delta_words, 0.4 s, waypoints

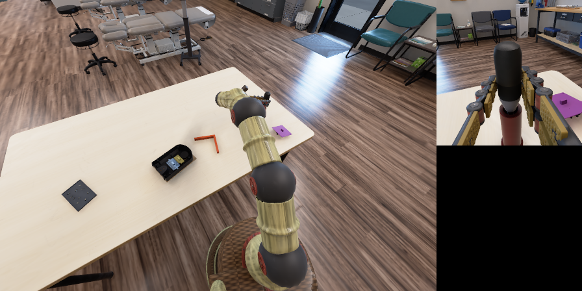R 289 633 797, 96 21 21, 22 0 -98, 36. Base. Camera 793, 0 81 59, 100 0 0

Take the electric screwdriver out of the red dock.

R left 1 up 50 away 1 tipaway 0 close 36 B500500500
